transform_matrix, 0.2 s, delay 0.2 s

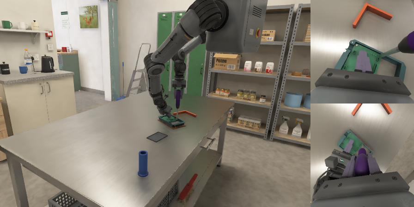R 379 -107 194, -1 -1 -100, -79 -61 1, 34. L 436 -92 42, 0 -67 -74, -100 0 0, 0. Base. Camera -387 1042 561, 62 -73 -29, -76 -65 3
right matrix: 0.611 -0.792 -0.006 0.379 -0.792 -0.611 -0.006 -0.107 0.001 0.008 -1.000 0.194; gripper: 0.034
left matrix: 0.000 -1.000 0.003 0.436 -0.742 -0.002 -0.670 -0.092 0.670 -0.002 -0.742 0.042; gripper: 0.000
base: 0.000 0.000 0.000

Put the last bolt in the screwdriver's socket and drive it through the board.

right matrix: 0.610 -0.792 -0.003 0.379 -0.792 -0.610 -0.006 -0.108 0.003 0.006 -1.000 0.199; gripper: 0.024
left matrix: 0.000 -1.000 0.005 0.436 -0.744 -0.003 -0.668 -0.092 0.668 -0.003 -0.744 0.040
